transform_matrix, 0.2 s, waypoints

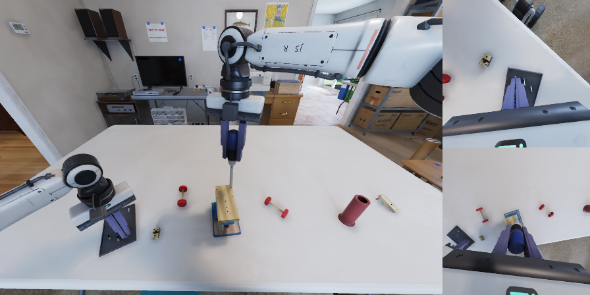R 508 -32 246, 0 0 -100, -35 -94 0, 30. L 409 309 15, 0 -1 -100, -72 69 0, 2. Base. Camera 159 0 496, 84 0 -54, 0 -100 0
right matrix: 0.937 -0.349 0.001 0.508 -0.349 -0.937 -0.002 -0.032 0.002 0.001 -1.000 0.246; gripper: 0.030
left matrix: -0.692 -0.722 -0.004 0.409 -0.722 0.692 -0.007 0.309 0.007 -0.002 -1.000 0.015; gripper: 0.002
base: 0.000 0.000 0.000

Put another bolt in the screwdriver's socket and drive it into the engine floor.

right matrix: 0.937 -0.349 0.002 0.508 -0.349 -0.937 -0.002 -0.032 0.002 0.001 -1.000 0.239; gripper: 0.000
left matrix: -0.692 -0.722 -0.004 0.409 -0.722 0.692 -0.006 0.309 0.007 -0.001 -1.000 0.014; gripper: 0.000
